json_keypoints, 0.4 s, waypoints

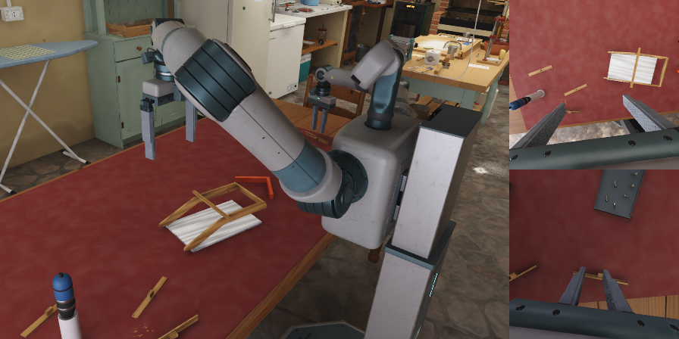R 536 -713 830, -1 1 -100, 97 -25 -1, 39. L 438 346 1137, 0 0 -100, 0 -100 0, 128. Camera -262 1065 1594, 48 -75 -46, -82 -56 6
{"right": {"points": [537.6, -714.4, 949.6, 508.0, -706.0, 830.0, 564.8, -720.4, 829.3]}, "left": {"points": [437.6, 345.0, 1257.4, 437.7, 271.6, 1137.0, 437.6, 419.6, 1137.7]}}

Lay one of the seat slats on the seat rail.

{"right": {"points": [537.8, -731.3, 918.0, 509.5, -722.4, 798.1, 565.4, -739.8, 797.9]}, "left": {"points": [437.7, 345.2, 1257.2, 437.8, 271.8, 1136.9, 437.7, 419.8, 1137.5]}}
